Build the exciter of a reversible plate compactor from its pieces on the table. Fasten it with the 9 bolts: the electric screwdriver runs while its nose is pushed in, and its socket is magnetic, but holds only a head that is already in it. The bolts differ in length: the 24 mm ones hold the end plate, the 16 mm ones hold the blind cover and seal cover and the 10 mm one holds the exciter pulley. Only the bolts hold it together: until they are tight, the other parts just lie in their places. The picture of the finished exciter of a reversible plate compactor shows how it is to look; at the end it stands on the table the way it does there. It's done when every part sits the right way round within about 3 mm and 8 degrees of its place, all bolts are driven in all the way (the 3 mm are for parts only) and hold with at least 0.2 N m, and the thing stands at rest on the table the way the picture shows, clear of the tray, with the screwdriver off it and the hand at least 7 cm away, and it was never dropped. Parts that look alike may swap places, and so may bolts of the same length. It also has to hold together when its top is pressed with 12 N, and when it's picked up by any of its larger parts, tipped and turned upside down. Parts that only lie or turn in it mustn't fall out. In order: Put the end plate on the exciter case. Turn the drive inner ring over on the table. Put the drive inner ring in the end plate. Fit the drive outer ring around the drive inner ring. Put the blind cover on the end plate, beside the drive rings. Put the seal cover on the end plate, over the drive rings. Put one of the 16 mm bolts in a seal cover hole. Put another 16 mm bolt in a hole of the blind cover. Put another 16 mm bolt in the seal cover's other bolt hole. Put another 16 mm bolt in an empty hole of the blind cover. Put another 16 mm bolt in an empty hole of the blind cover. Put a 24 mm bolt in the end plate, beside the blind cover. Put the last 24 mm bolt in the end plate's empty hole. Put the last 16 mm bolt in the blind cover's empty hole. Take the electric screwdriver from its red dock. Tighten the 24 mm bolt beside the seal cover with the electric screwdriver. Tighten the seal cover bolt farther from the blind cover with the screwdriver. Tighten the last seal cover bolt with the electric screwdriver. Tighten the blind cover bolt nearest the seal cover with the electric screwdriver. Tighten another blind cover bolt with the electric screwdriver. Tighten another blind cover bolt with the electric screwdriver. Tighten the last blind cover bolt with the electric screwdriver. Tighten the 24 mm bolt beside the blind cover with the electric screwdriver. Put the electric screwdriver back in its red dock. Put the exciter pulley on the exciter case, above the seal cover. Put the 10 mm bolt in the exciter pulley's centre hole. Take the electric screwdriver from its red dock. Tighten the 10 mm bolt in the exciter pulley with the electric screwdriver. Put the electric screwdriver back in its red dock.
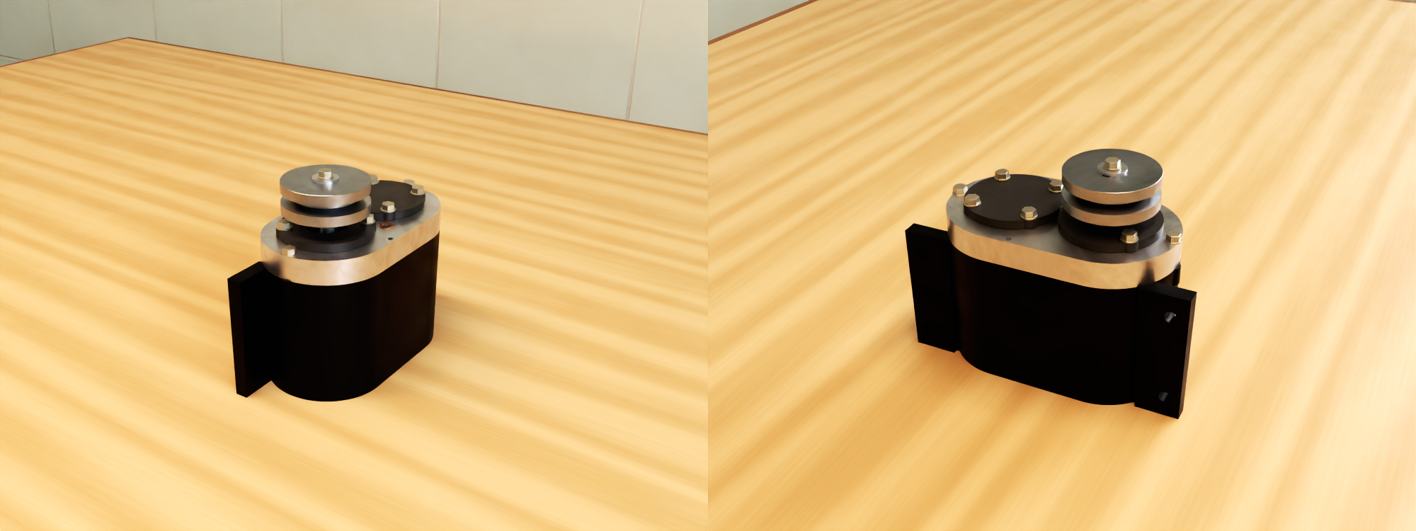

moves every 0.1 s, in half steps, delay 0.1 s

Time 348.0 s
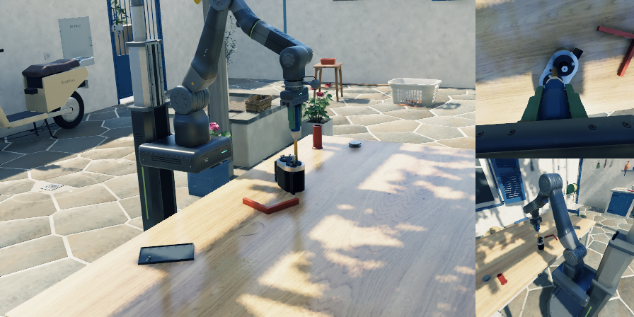C517 R542616718501600500439500420030e488505773

hold
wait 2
R498500501
R498488501
R501478502
R499470502
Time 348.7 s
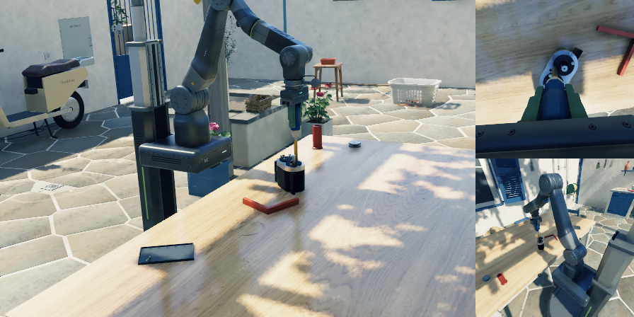C517 R542615718500600500439500421030e487505774

R499470511
R500484521
R500498521
R499504513
R500504506
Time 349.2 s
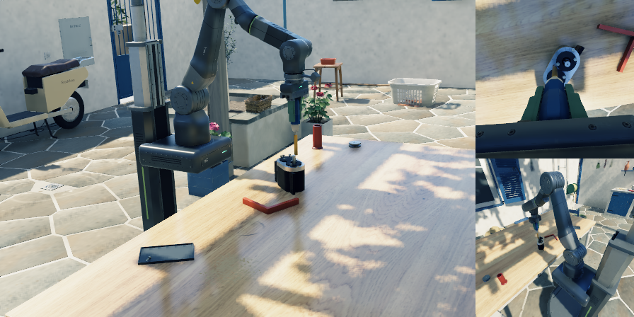C517 R542610721500600500439500421030e485503776

hold
hold
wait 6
R497498503
R491498507
R488498508
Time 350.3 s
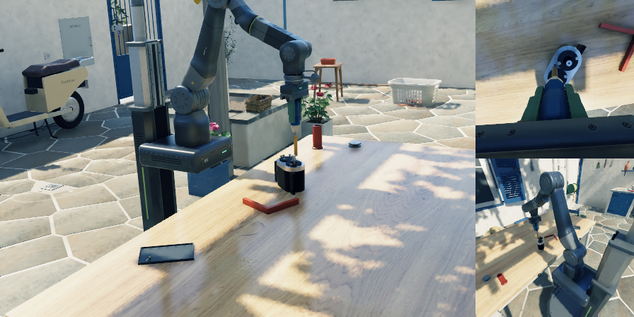C517 R542611722500600500439500421030e485503777

R488498508
R491500507
R495502505
R499502502
R498504501
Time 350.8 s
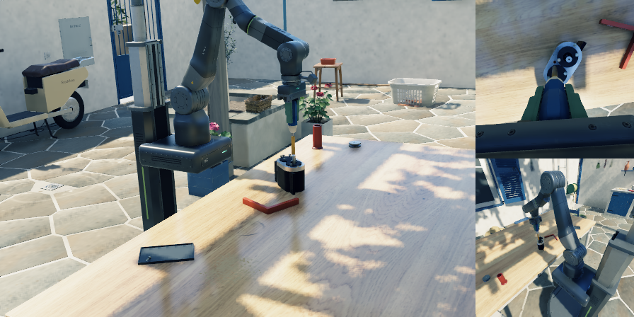C517 R540612723500600500439500421030e484503778

R498504501
R496506501
R498506501
R498502501
hold
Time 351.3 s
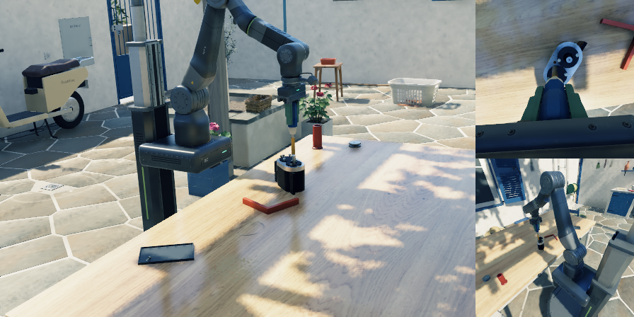C517 R540613723501600500439501421030e485503777

hold
hold
hold
R498506501
hold
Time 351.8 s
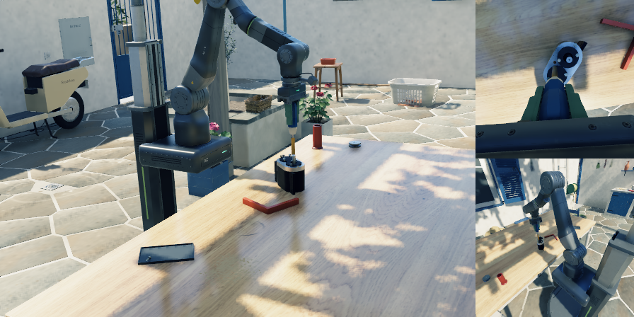C517 R540614723501600500439500421030e485503777

R498506501
R498508501
hold
hold
R498508501
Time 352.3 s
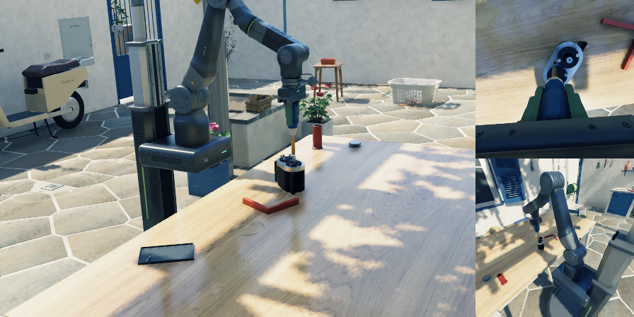C517 R540614723501600500439501421030e485503777

hold
R498508501
hold
R498508501
hold
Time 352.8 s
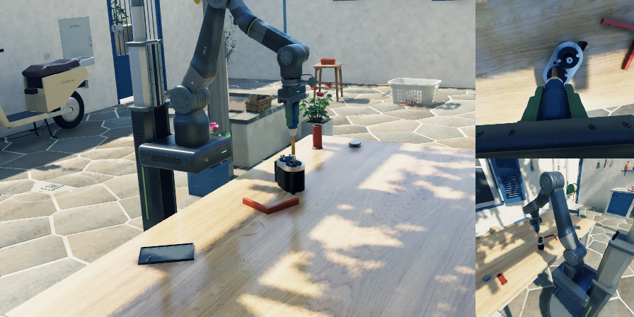C517 R540615723501600500439501421030e485503777

R498508501
R498510501
hold
hold
hold
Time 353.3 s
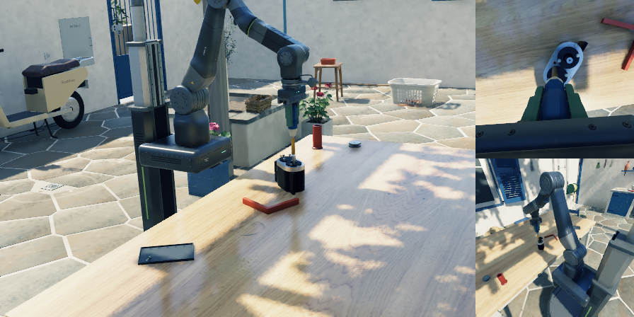C517 R540615723501600500439501421030e486504776

hold
hold
hold
R498510501
hold
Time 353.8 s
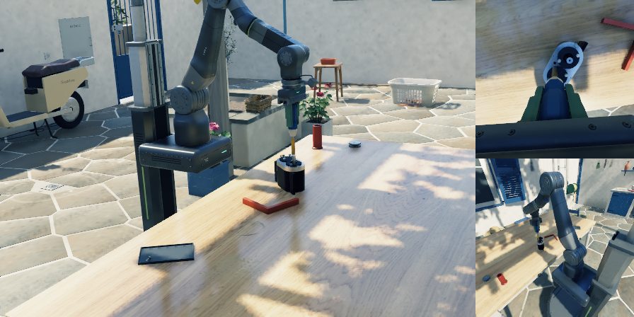C517 R540615723501600500439501421030e486504776

hold
hold
hold
hold
R498510501
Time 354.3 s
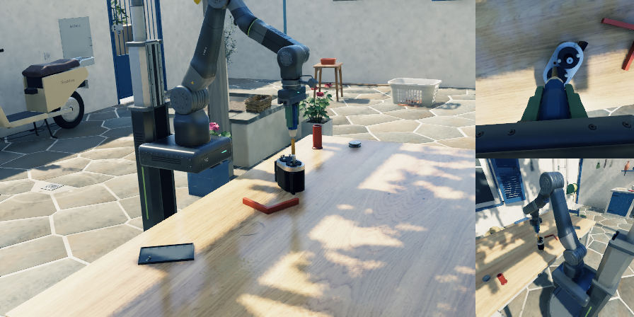C517 R540615723500600500439501421030e486504776

hold
hold
hold
hold
hold
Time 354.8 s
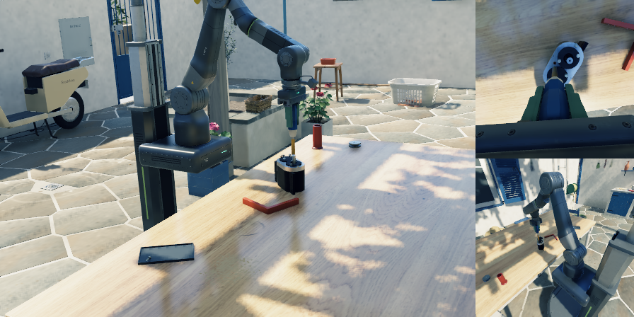C517 R540616723501600500439501421030e486504776

R498510501
hold
hold
hold
hold
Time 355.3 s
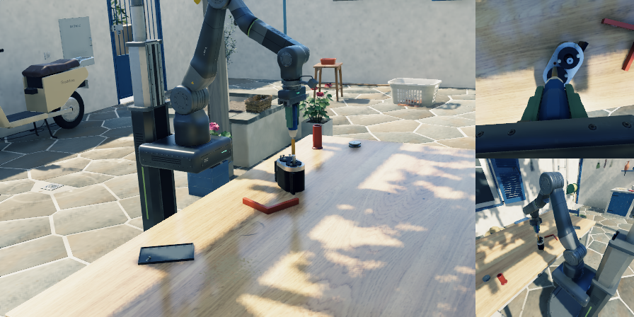C517 R540616723501600500439501420030e486504776

hold
hold
hold
hold
R498504501
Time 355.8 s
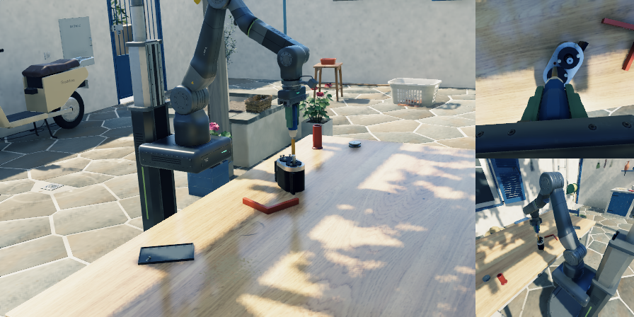C517 R540616723501600500439501421030e486504776

R498490501
R498476499
R493470496
R483468492
R471480485
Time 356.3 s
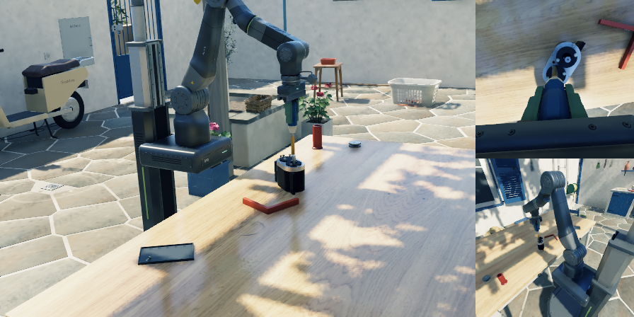C517 R540611723500600500439500421030e484503777

R468494482
R477506485
R488510495
R494506500
hold
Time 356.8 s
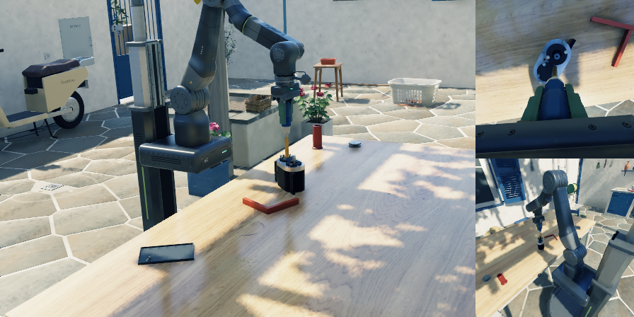C517 R534612719500600500439500421030e481502776

hold
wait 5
R497496503
R493496506
R490496509
R492498508
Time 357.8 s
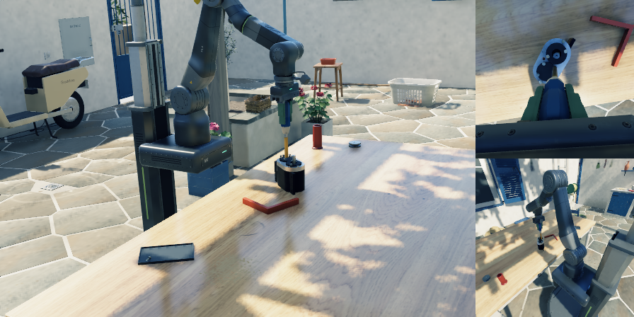C517 R534612720500600500439500421030e481502777

R493500506
R497502503
R499502502
R499504502
R498504501
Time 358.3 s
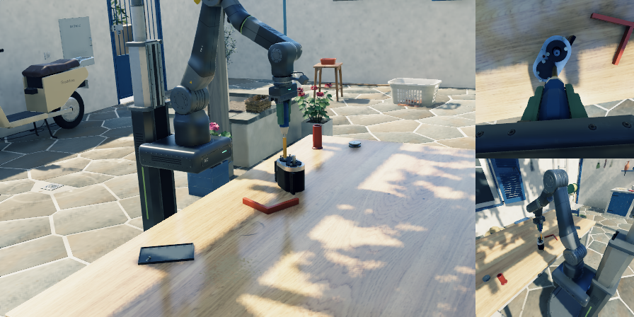C517 R533612721500600500439500421030e480501777

R498508501
R498510501
R496508501
hold
hold
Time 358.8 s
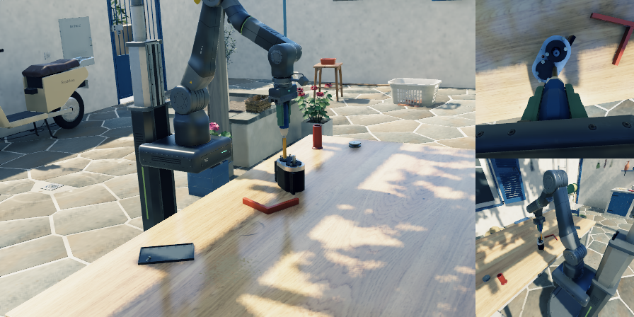C517 R532613720500600500439500421030e481502777

hold
hold
R500502500
R502500501
R504496501
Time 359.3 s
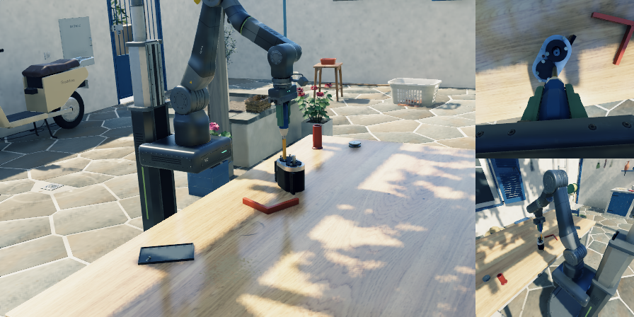C517 R532613721500600500439500421030e481502777

R503498503
R501498502
R498500501
R496502501
R496504501
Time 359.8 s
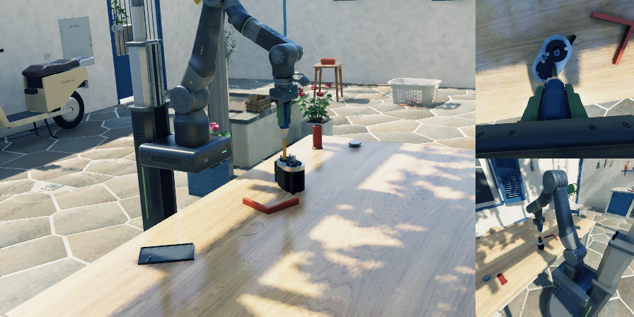C517 R533613721499600500439500421030e481502777

hold
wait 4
R498504501
R498506501
hold
R498506501
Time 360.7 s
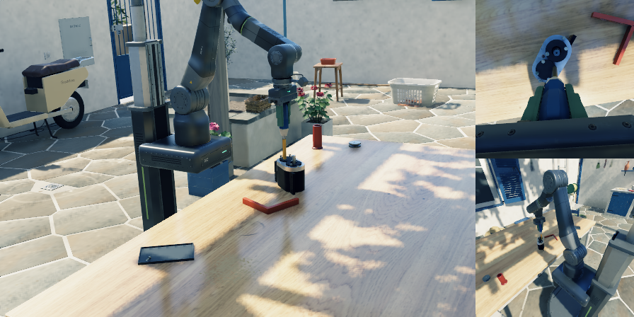C517 R532614721500600500439500421030e481502777

R498508501
hold
hold
R499508502
hold
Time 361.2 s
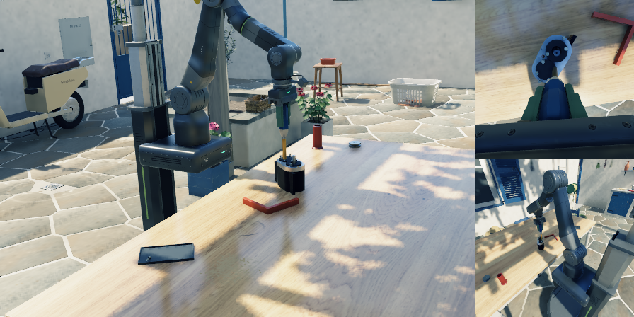C517 R532614721501600500439500421030e481502776

hold
R498506501
R498508501
hold
hold
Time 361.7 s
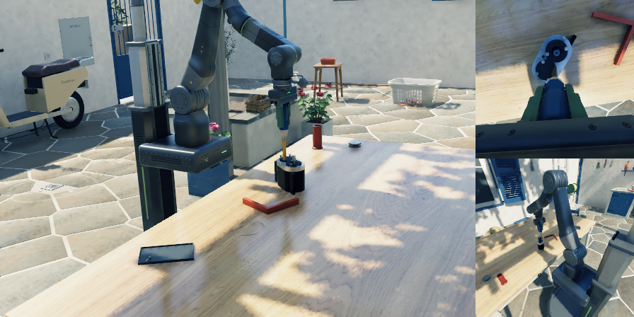C517 R532615721501600500439500421030e481502776

R498508501
hold
R498508501
hold
R499508502
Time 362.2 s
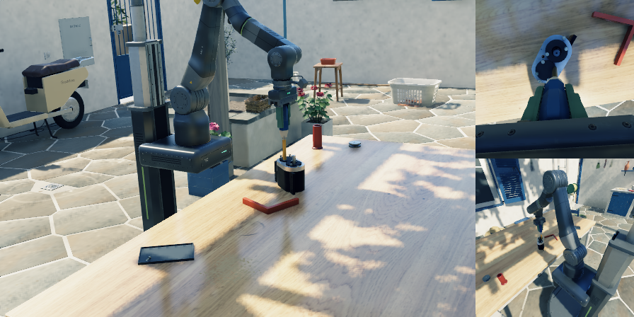C517 R532615721501600500439500421030e481502776

hold
R498508501
R498510501
hold
hold
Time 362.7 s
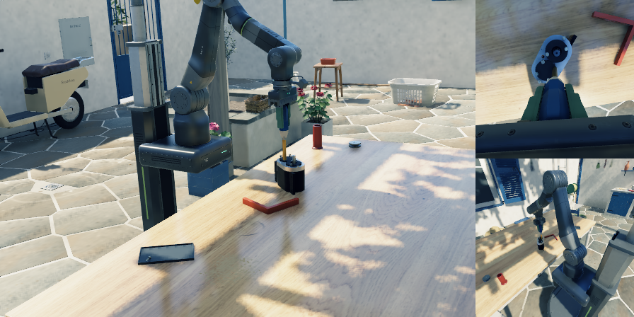C517 R532615721501600500439500421030e482502776

hold
hold
hold
hold
R498508501
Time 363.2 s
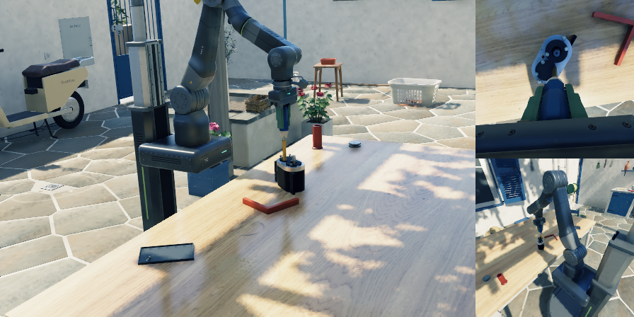C517 R532616721500600500439500421030e482502776

R498510501
hold
hold
hold
hold
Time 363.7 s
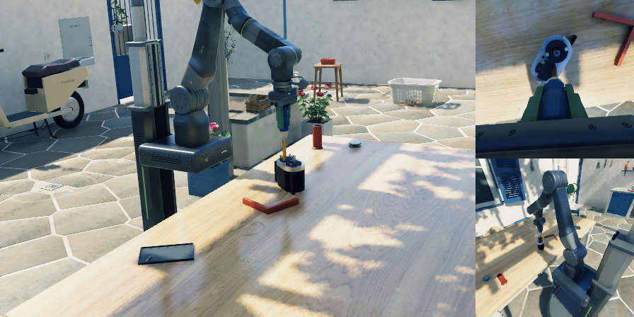C517 R532616721500600500440500420030e482502776

hold
hold
hold
hold
hold
